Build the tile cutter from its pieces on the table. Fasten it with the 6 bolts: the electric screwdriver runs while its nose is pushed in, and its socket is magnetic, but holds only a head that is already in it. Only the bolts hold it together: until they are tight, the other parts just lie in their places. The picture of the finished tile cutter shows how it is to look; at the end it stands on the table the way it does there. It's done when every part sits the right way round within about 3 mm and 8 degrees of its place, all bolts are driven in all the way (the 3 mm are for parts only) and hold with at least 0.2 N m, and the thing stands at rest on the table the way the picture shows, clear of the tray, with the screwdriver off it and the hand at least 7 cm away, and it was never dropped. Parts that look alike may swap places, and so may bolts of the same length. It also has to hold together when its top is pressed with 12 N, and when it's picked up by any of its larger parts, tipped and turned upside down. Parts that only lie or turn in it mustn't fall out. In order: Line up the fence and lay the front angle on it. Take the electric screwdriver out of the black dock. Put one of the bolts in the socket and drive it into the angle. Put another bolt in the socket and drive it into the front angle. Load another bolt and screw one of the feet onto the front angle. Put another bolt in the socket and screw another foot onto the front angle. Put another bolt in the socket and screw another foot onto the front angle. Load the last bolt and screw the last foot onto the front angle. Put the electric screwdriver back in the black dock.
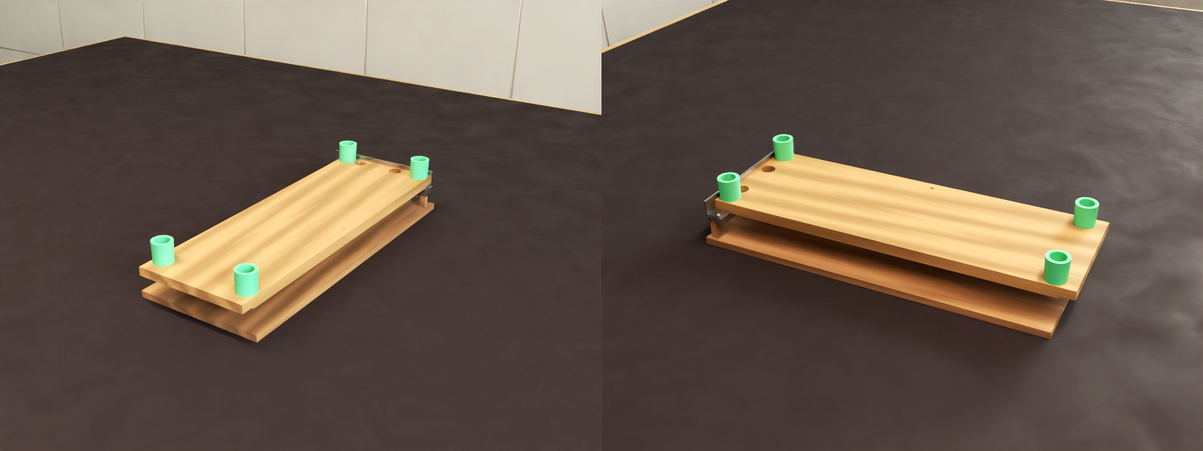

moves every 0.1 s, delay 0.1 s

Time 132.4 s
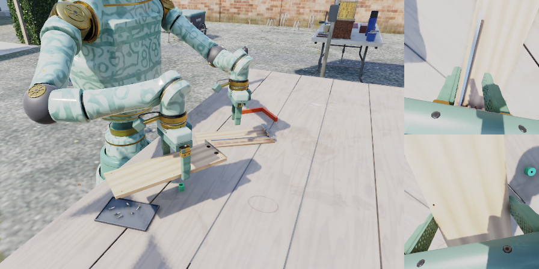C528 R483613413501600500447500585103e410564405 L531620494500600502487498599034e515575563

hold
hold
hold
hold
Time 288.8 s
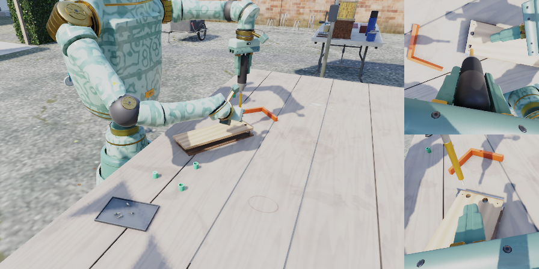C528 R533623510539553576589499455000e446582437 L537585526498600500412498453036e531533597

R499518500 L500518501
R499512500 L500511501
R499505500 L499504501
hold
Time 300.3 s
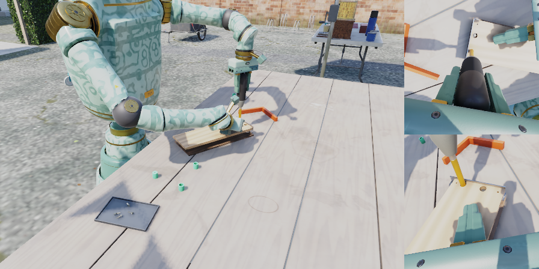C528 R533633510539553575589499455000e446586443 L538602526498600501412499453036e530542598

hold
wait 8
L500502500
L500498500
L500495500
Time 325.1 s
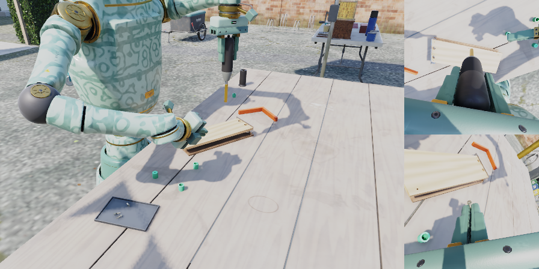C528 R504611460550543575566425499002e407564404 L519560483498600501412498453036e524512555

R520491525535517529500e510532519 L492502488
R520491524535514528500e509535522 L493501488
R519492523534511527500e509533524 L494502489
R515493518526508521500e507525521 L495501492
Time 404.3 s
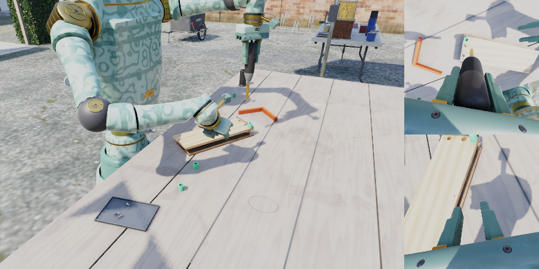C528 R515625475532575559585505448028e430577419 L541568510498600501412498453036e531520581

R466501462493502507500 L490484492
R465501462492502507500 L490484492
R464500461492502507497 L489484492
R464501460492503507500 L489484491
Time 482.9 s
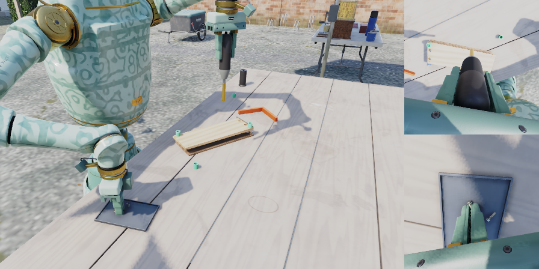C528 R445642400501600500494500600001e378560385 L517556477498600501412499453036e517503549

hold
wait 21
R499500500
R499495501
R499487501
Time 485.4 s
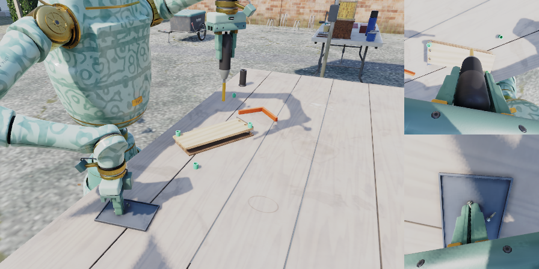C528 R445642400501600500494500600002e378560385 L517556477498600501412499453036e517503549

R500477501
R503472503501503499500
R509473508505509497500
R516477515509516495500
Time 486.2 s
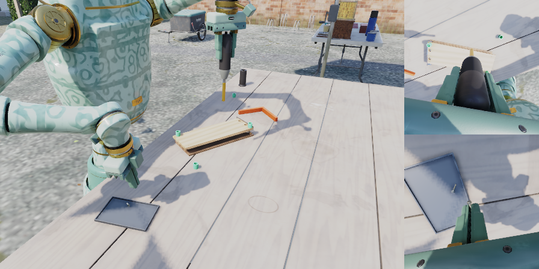C528 R457626410514597521532475591002e379556384 L517556477498600501412499453036e517503549

R535488532526532498500
R535488531527531500500
R536487532529530503500
R536487532530528505500
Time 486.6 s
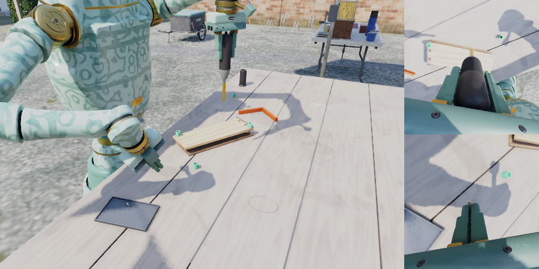C528 R472621424531584545567447553002e383561385 L517556477498600501412499453036e517503549

R535486532531526506500
R534486532532524507500 L499499498
R534486532533522509500 L496500493
R533486531534520511500 L492502485
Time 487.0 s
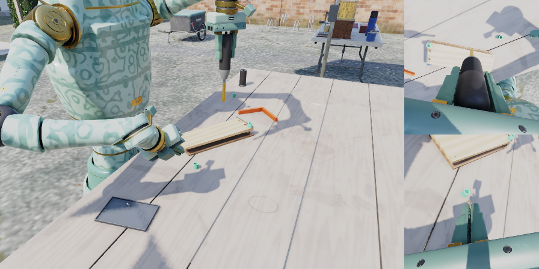C528 R486616437543562565583444498002e390570389 L516556476498600501412499453036e517503549

R533485530535518512500 L487505475
R532485529535515513500 L483507469
R532486528535512514500 L482508467
R528488524531509512500 L484507470
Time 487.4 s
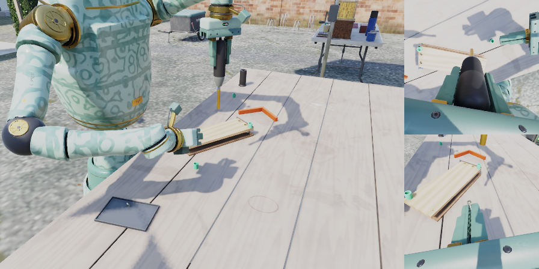C528 R500610450552534579585473456002e399580395 L511559465498600501412499453036e514504539

R521491518523506509500 L488505477
R512495511514503506500 L492502486
R505497505 L496500494
R501499502
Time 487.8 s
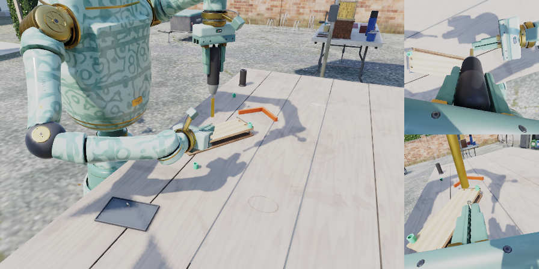C528 R507607457554516582584498445002e406586402 L507562457498600501412499453036e510506529

hold
hold
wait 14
R499499501500500500490
L499500501
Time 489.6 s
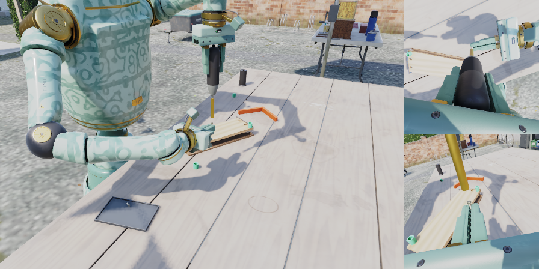C528 R508607457554517582584498445002e406587403 L507562457498600501412499453036e510506529

L499503500
L499506500
L499507500
L499505500
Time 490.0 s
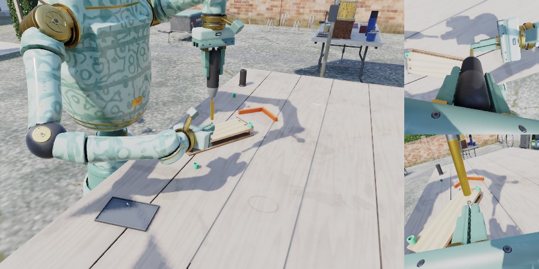C528 R507607457554517582584498445001e406587403 L507564457498600501412499453036e510507529

R500499500 L500502501
L500500501
hold
hold
hold
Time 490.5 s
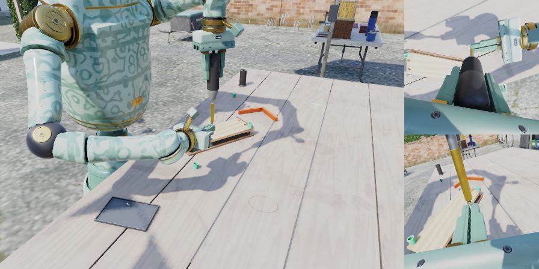C528 R508607457554517582584498445001e406587403 L507566457498600501412499453036e511508529

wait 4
L499499500
hold
L499500500
L498501501
L498502501
L499502501
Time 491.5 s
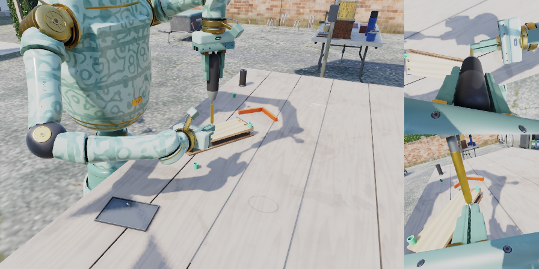C528 R508607457554517582584498445001e406587403 L507566456498600501412499453036e511508529

L500503500
R500497500501501499500 L500504500
R500497501503501498500 L499504500
R500497501507500495500 L499504500
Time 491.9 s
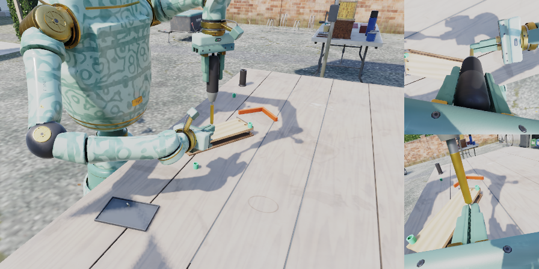C528 R508607457555517582583498445001e406587403 L507567456498600501412498453036e511509528

R500497502509499494500e499515518 L499504500500500500490
R500497502509500494500 L499503501500500500490
R500497502507500495500e500513516 L499502501499500500490
L499502501499500500490
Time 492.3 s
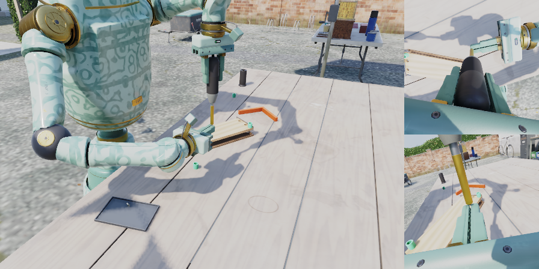C528 R508607457555505583583499445001e406591408 L507568456498600501412499453036e511509528

Re500505507
L500500500
L499499500
L499498500
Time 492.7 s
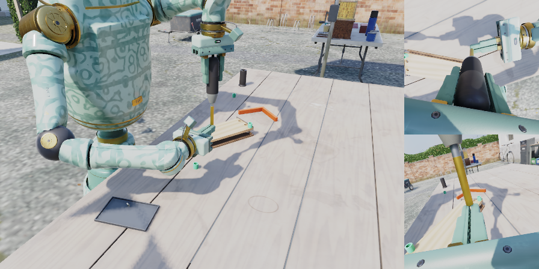C528 R508607457555502583583498445001e406594411 L507568456498600501412499453036e511509529

L499498500
hold
hold
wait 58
R500499501500500500514
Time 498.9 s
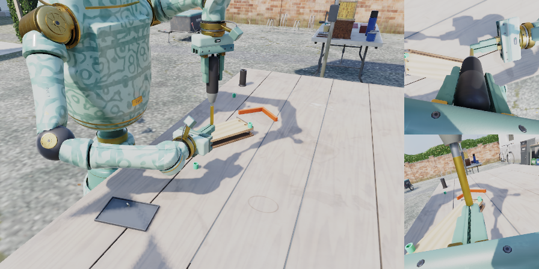C528 R508607457555501583583499445001e406594412 L506568456498600501412499453036e511509528

hold
R499500500
R499500500
L500496501
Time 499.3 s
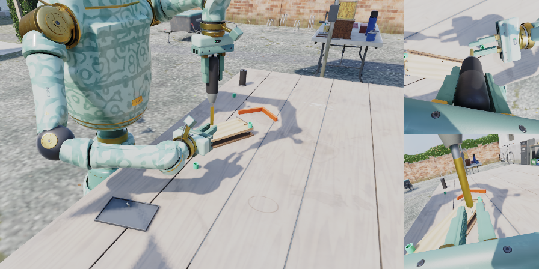C528 R508607457555501583583499445015e406594412 L506568456498600500412499453036e511509528

L500492501
R498500498 L501488503
R495500494 L503485508
R492501490499500500505 L507486518
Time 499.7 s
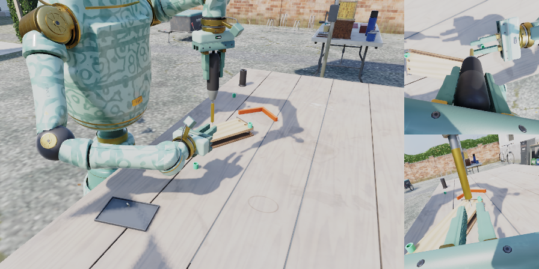C528 R507607457555501583583499445015e406594411 L507565457498600500412499453036e511508529

R490504488498499501500 L513490529
R488508489496499503500 L517494537
R488513493493498504500 L520497542
R489516496491497505504 L520498543
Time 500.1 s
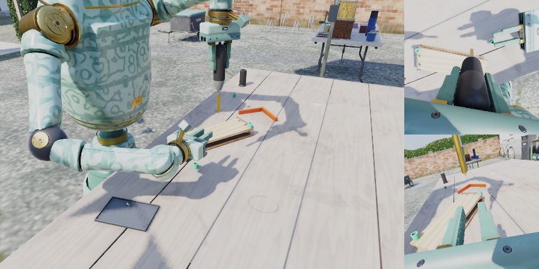C528 R503609452554506584584499446020e402592409 L513562470498600500412499453036e515505540

R490518497490497505500 L521499544501500501500
R490518497490497506503 L521499545
R489517498490496506500 L520500545
R489517498490496506504 L520499545
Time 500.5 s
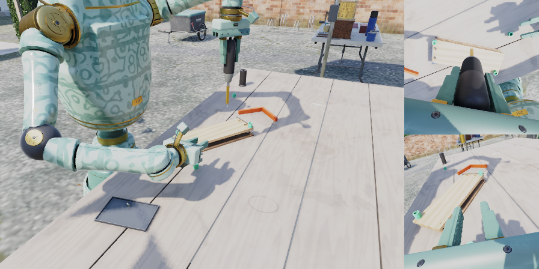C528 R499617450549522584586498450027e401589405 L522562488498600500412498453036e519506558

R489517497490497505500 L520499546e502509543
R489517497490497505503e499493492 L520499545
R489517497490497506500 L520500544
R491518498491497506500 L518504539
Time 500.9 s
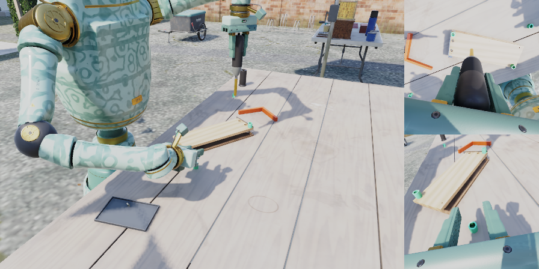C528 R494625449543538582589498455034e400585402 L530562507498600500412498453036e520510576

R494514498493498503500 L515507530
R494514499496498502500 L509515521
R497511500 L504520511
R499509500500500501504 L502520504
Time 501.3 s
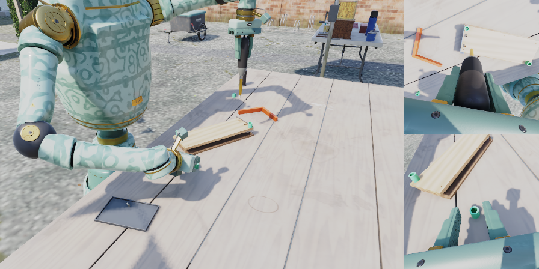C528 R492631448538547579590499457034e401585400 L536567519498600500412498453036e519515588

R499507500 L500516500
R499503500500500500497 L499509500
R500501500
R500500500
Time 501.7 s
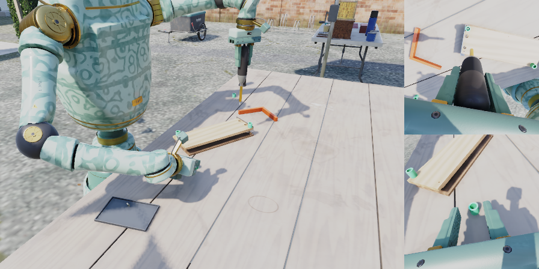C528 R492634448538547580590499457035e401586401 L536574519498600501412498453036e519519589

hold
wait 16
R500500501500500500503
R500502503
R501505504499500500492
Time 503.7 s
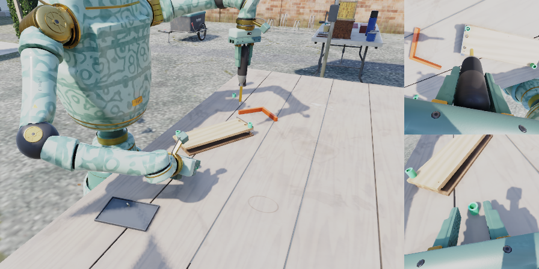C528 R492634448538547580590499457039e402586401 L536574519498600501412498453036e519519589

R503509506
R504510508
R503510508
R502508507
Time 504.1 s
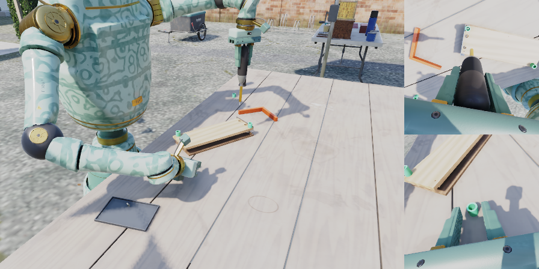C528 R493637451538548579590499457031e403588403 L536574519498600501412498453036e519519589

R502506506
R502505505500500499503
R501504504
R500502503500500500495
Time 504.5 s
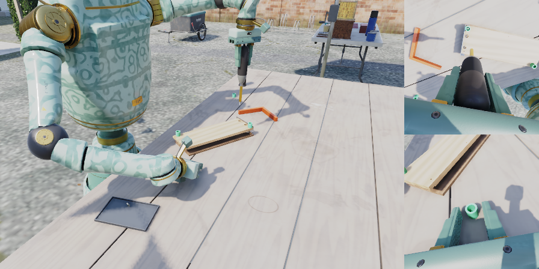C528 R494640453538548579591499458034e405590406 L536574519498600501412498453036e519519589

hold
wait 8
R500500500500500500497
hold
hold
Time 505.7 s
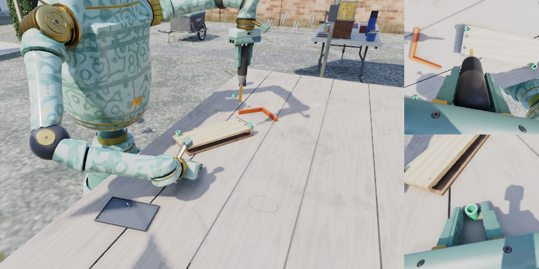C528 R494641454538548579591499458029e405590406 L536574519498600501412498453036e519519589

R499499500
hold
R499499500500500500497
hold
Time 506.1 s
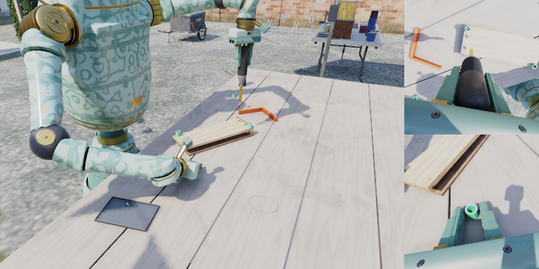C528 R494641454538548579591499458022e405590406 L536574519498600501412498453036e519519589

R500500500500500500497
hold
R500499500500500500497
R499499500
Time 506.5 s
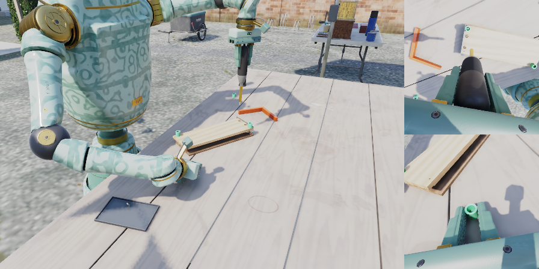C528 R494641454538548579591499458018e405590406 L536574519498600501412498453036e519519589

R499499500500500500497
hold
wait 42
R500497500 L496498498
R499492500 L491497494
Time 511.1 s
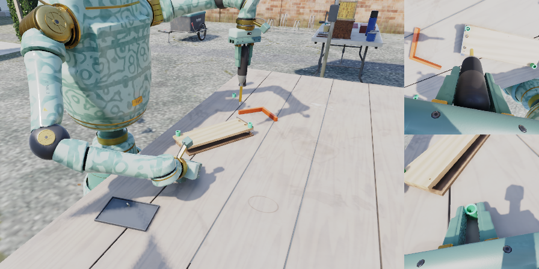C528 R494641454538548579591499458017e405590406 L536574519498600501412498453036e519519589

R499484500 L481494487
R498476501 L470491480
R495473504 L463488475
R491476508500501499500 L460488473
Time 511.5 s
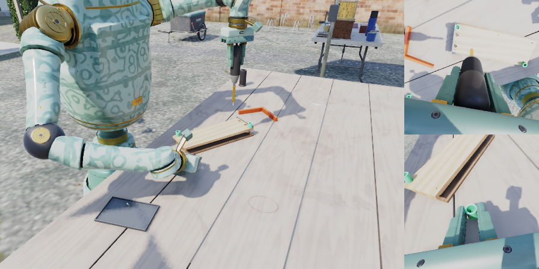C528 R494635454538548579590499457017e404588403 L529572514498600501412498453036e520516585

R488481513 L458488472
R485485517500501500500 L458489472
R483486519500501500500 L458489472
R482488518500501500500 L459488472
